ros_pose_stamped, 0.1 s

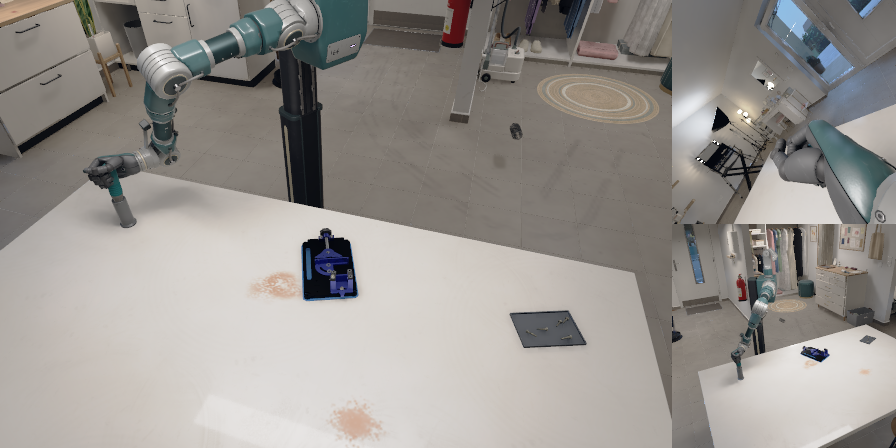R -82 -736 201, 58 -82 -3, -82 -58 3, 0, tips 36 65 101, 20 38 68, 5 35 71, -10 31 69, -24 34 71. Base. Camera 1050 -903 886, -55 51 -66, 68 73 0
pose: {position: {x: -0.0824, y: -0.7356, z: 0.2012}, orientation: {x: 0.640, y: -0.321, z: 0.615, w: 0.329}}
gripper: {position: 0.0000}
thumb: {thumb_x: 0.0359, thumb_y: 0.0652, thumb_z: 0.1012}
index: {index_x: 0.0200, index_y: 0.0382, index_z: 0.0678}
middle: {middle_x: 0.0053, middle_y: 0.0352, middle_z: 0.0705}
ring: {ring_x: -0.0096, ring_y: 0.0315, ring_z: 0.0688}
little: {little_x: -0.0240, little_y: 0.0345, little_z: 0.0712}
base: {forward: 0.0000, left: 0.0000, turn_left: 0.000}

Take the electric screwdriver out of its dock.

pose: {position: {x: -0.0813, y: -0.7386, z: 0.2114}, orientation: {x: 0.639, y: -0.331, z: 0.614, w: 0.325}}
thumb: {thumb_x: 0.0329, thumb_y: 0.0652, thumb_z: 0.1022}
index: {index_x: 0.0200, index_y: 0.0432, index_z: 0.0598}
middle: {middle_x: 0.0053, middle_y: 0.0413, middle_z: 0.0587}
ring: {ring_x: -0.0106, ring_y: 0.0426, ring_z: 0.0519}
little: {little_x: -0.0204, little_y: 0.0402, little_z: 0.0457}
base: {forward: 0.0002, left: 0.0001, turn_left: 0.001}
